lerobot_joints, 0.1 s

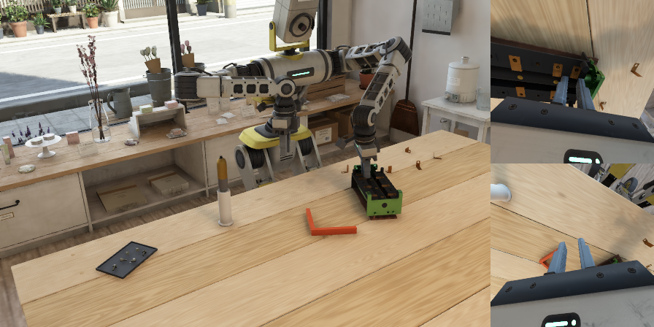R joints 109 60 -105 131 -81 86 -151, 329 -210 183, 0 -1 -100, -65 76 0, 23. L joints 107 4 -128 86 -66 65 -48, 434 39 79, -5 15 -99, -89 43 11, 17. Torso joints 367. Base. Camera 1536 -977 760, -82 42 -40, 48 88 -5
{"right_j1.pos": 109.4, "right_j2.pos": 59.9, "right_j3.pos": -104.5, "right_j4.pos": 130.7, "right_j5.pos": -81.4, "right_j6.pos": 85.9, "right_j7.pos": -151.1, "right_grip.pos": 21, "left_j1.pos": 107.4, "left_j2.pos": 4.3, "left_j3.pos": -128.4, "left_j4.pos": 86.2, "left_j5.pos": -66.4, "left_j6.pos": 65.4, "left_j7.pos": -47.7, "left_grip.pos": 16, "t1.pos": 366.7, "forward.pos": 0.0, "left.pos": 0.0, "turn_left.pos": 0.0}

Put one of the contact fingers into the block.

{"right_j1.pos": 109.1, "right_j2.pos": 59.9, "right_j3.pos": -104.7, "right_j4.pos": 130.7, "right_j5.pos": -81.8, "right_j6.pos": 85.6, "right_j7.pos": -151.1, "right_grip.pos": 21, "left_j1.pos": 108.7, "left_j2.pos": 4.4, "left_j3.pos": -128.5, "left_j4.pos": 86.5, "left_j5.pos": -65.1, "left_j6.pos": 65.7, "left_j7.pos": -48.2, "left_grip.pos": 16, "t1.pos": 369.0, "forward.pos": -0.1, "left.pos": 0.1, "turn_left.pos": 0.0}
